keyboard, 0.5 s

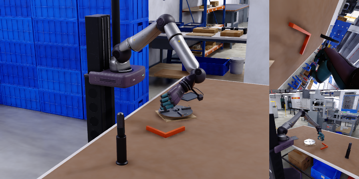R 113 570 1620, -84 47 28, -20 22 -95, 4, tips 18 33 106, 18 61 108, 6 43 74, -10 40 66, -21 39 59. Base. Camera 682, 0 29 96, 100 1 0

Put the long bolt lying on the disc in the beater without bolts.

> d15 r8 w10 i18 q7 j3 x4 thumb 0 7 -3 index 0 -6 -3 middle 0 0 -4 ring 0 0 -4 little 0 0 -4
